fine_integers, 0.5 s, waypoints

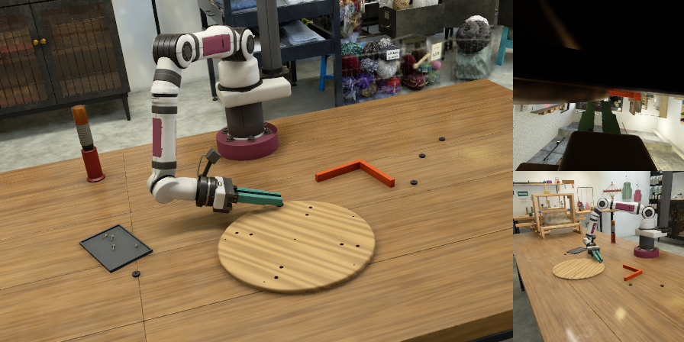R 358 -25 29, 12 95 -29, -99 12 -2, 10. Camera 1395 -280 634, -88 19 -45, 25 96 -10
35812,-2456,2919,-13264,14780,9594,1015

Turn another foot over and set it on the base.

35799,-2451,3795,-13268,14789,9604,4203
